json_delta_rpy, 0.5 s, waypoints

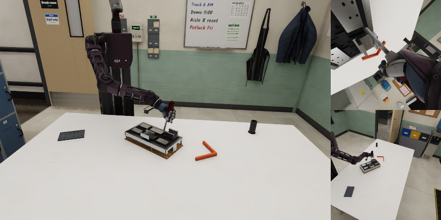R 603 132 168, 97 -8 -23, -3 90 -44, 0, tips 31 52 87, 16 28 63, 5 28 64, -7 23 61, -18 23 61. Base. Camera 1461 -366 671, -81 43 -41, 46 89 2

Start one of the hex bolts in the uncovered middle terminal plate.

{"arm": {"position": {"x": -1.1, "y": -1.4, "z": -1.6}, "rotation": {"roll": 0.0, "pitch": 0.2, "yaw": 0.0}, "thumb": {"thumb_x": -2.2, "thumb_y": 9.7, "thumb_z": -5.8}, "index": {"index_x": 1.1, "index_y": 10.9, "index_z": -17.1}, "middle": {"middle_x": 1.0, "middle_y": 7.4, "middle_z": -22.8}, "ring": {"ring_x": -1.3, "ring_y": 11.9, "ring_z": -20.1}, "little": {"little_x": -1.7, "little_y": 10.9, "little_z": -23.6}}}
